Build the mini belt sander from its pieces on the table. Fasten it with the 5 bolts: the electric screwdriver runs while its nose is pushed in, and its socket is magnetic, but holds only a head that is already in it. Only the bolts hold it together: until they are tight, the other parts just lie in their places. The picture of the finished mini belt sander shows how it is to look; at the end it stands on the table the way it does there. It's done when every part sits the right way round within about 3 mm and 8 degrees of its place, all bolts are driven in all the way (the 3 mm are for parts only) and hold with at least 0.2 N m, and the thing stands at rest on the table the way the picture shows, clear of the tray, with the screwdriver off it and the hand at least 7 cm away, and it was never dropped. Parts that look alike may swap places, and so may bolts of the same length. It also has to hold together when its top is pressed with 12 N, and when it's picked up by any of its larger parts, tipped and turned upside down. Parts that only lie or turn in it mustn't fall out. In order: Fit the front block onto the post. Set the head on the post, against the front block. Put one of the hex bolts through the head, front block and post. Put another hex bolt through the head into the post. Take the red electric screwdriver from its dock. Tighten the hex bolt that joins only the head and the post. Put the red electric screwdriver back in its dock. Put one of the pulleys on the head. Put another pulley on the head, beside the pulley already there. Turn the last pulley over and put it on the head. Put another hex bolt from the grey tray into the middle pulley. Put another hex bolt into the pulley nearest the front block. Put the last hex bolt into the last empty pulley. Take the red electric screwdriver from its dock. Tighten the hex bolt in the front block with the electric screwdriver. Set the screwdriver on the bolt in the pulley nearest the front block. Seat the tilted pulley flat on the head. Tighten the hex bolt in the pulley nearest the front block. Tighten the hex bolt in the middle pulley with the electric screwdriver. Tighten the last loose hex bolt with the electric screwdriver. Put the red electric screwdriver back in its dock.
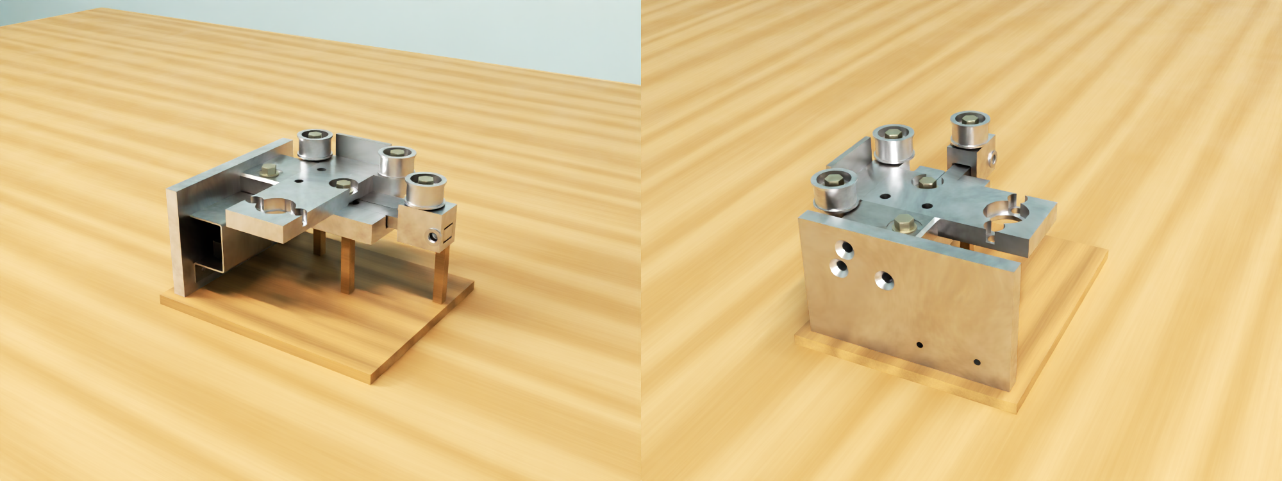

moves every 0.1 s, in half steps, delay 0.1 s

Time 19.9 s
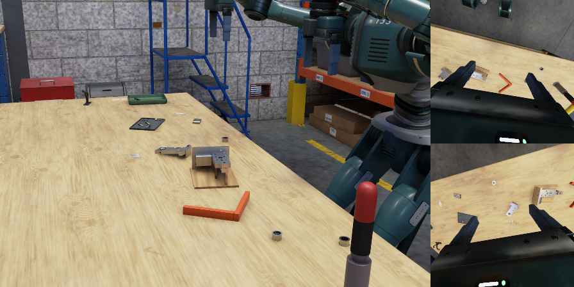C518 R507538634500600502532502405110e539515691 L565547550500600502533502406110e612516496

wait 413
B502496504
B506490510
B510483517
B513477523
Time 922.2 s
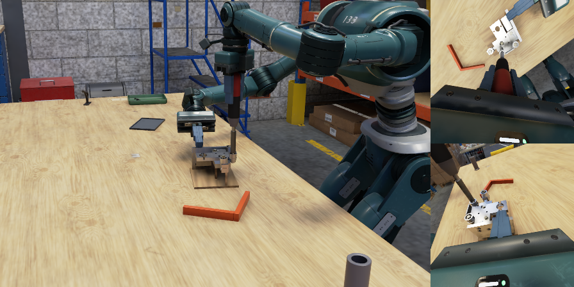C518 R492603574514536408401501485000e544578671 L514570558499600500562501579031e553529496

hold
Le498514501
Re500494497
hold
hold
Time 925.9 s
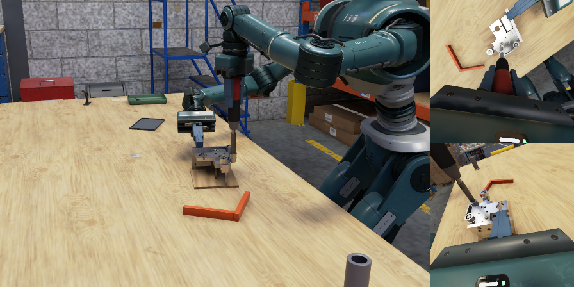C518 R493603574514536408401501485000e544577671 L514572558499600500562501579031e553535497

L499512498
hold
hold
hold
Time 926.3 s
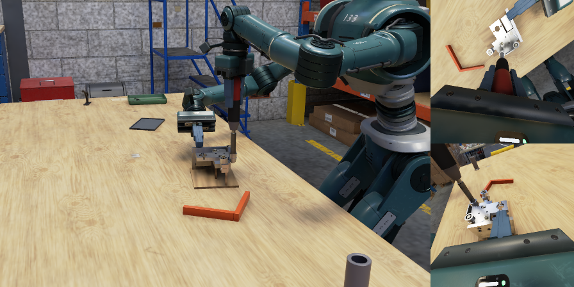C518 R493603574514536408401501485000e544577671 L514572558498600500562501579031e553536497

hold
L500512500
hold
hold
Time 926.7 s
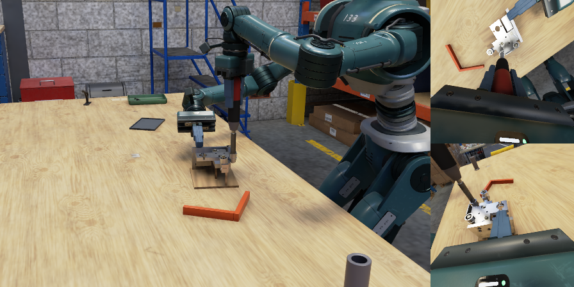C518 R493603574514536408401501485000e544577671 L514572558498600500561501579031e553536497

hold
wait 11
L499506498
L499498498e502490496
L500494497
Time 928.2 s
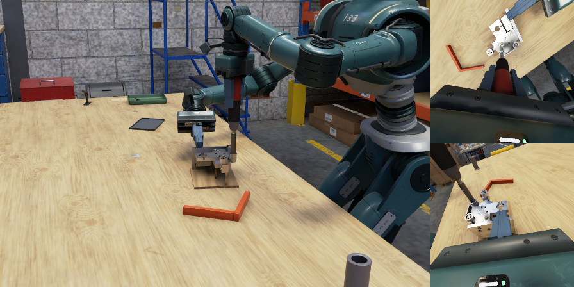C518 R492603574514536408401501485000e544577671 L514572558498600500562501579031e553535497

L500494497e504480495
L500494497
L502490499
L502488499
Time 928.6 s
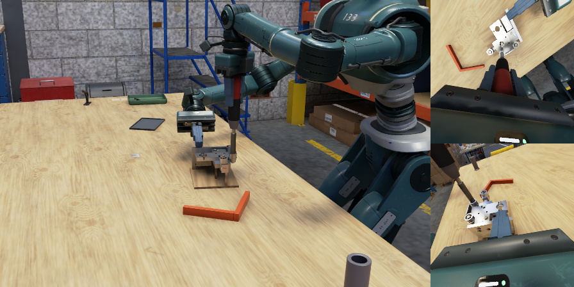C518 R492603574514536408401501485000e544576671 L514571558498600500562501579031e554532496

L502486499
L499486498
L498484501e500482500
Re498504501
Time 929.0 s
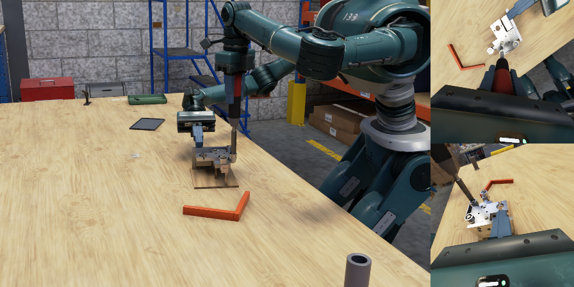C518 R492603574514536408401501485000e544576670 L514569558498600500562501579031e553530496

L500494500e502490499
Re496514505
Le502490499
Re496512505 L503502500
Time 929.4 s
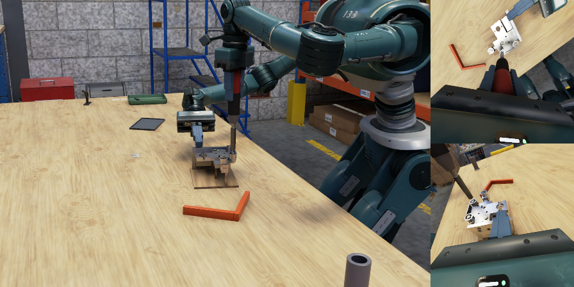C518 R492602574514536408401501486000e544576670 L514567558498600500562501579031e553530496

Le502490499
Re498510504
hold
hold
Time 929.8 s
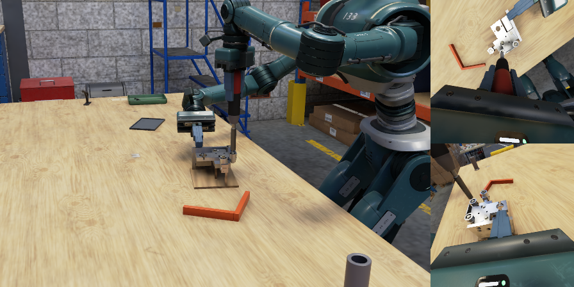C518 R492603574514536408401501485000e544577671 L514568558498600500562501579031e553530496

hold
hold
hold
hold
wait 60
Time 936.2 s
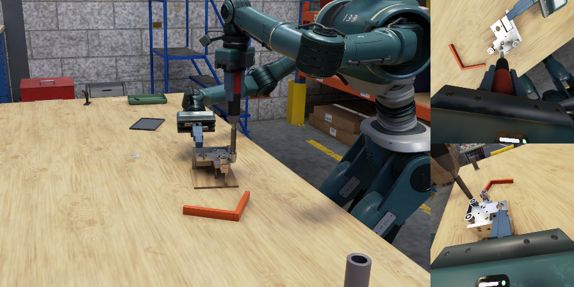C518 R492603574514536408401501485000e544577671 L514568558498600500562501579031e553530496

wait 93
L500494500
L498484501
L489478505e493482508
Re500500500 L468482514
L457498519e477492529
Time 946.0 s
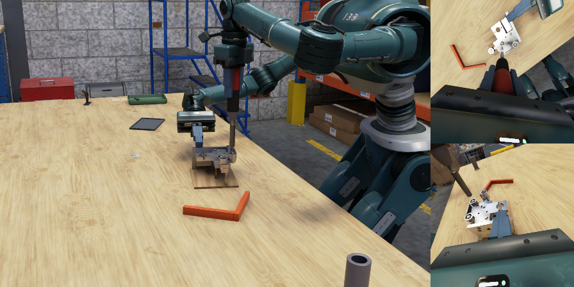C518 R492603574514536408401501485000e544576670 L511565559498600500562501579031e551528498

Re498508504 L465518516
L480524510
L494526505
L497514502
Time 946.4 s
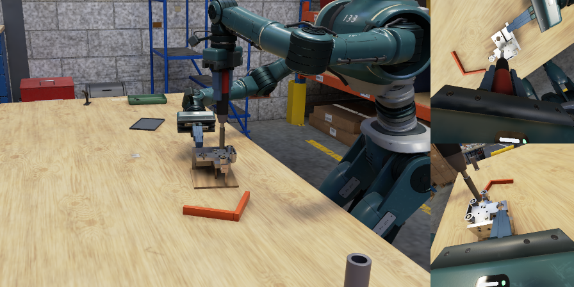C518 R492603574514536408401501485000e544577671 L507569561499600500562501579031e549530502

hold
hold
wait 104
L500500500
L500504500
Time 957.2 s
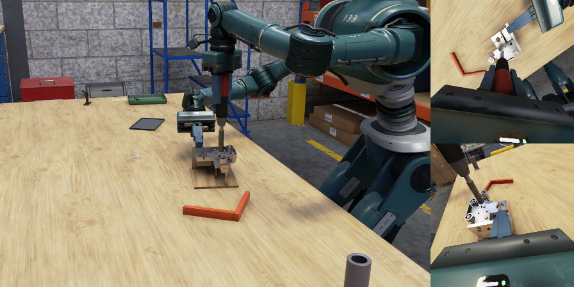C518 R492603574514536408401501485000e544577671 L506570562498600500562501579031e549531502

L500510500
L500512500
L500512500
L500512500
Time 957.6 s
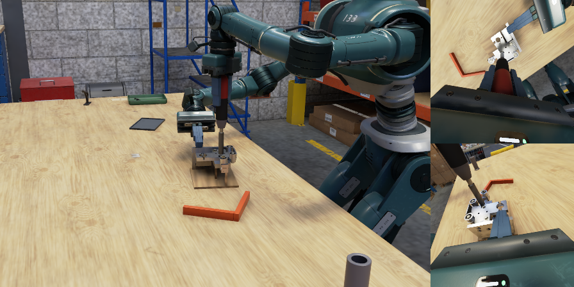C518 R492603574514536408401501485000e544577671 L506572562498600500562501579031e549532502

L501512502
L501512502
L500514500
L500512500
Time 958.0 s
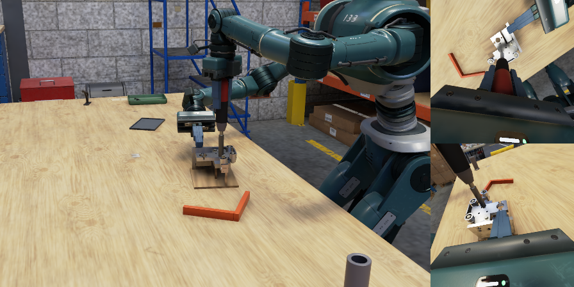C518 R492603574514536408401501485000e544577671 L506574562498600500562501579031e549533501

L500508500
L498508501
L498510501
L500512500
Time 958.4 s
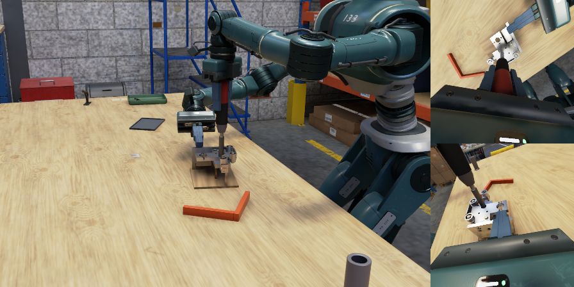C518 R493603574514536408401501485000e544577671 L506575562499600500561501579031e549533502

hold
L500512500502504499500
hold
L500512500
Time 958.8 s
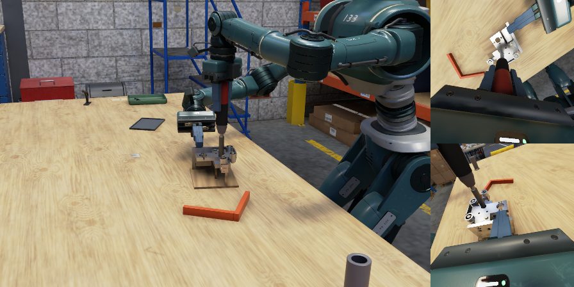C518 R493603574514536408401501485000e544577671 L506576562499600500562501579031e549533501

L500512500500500500500
L500514500
hold
hold
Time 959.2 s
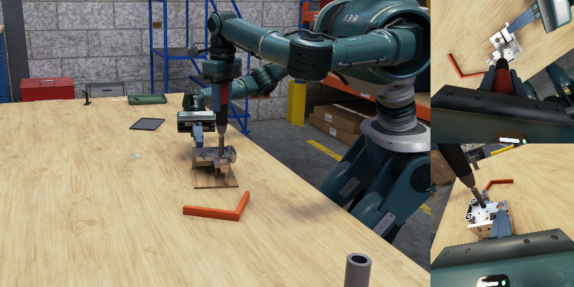C518 R493603574514536408401501485000e544577671 L506576562499600500562501578031e549533502

hold
hold
hold
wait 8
Le500528503
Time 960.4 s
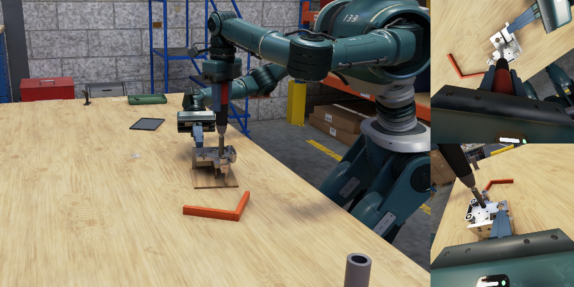C518 R493603574514536408401501485000e544577671 L506576562499600500562501578031e549533502

hold
hold
L500512500
L502506499
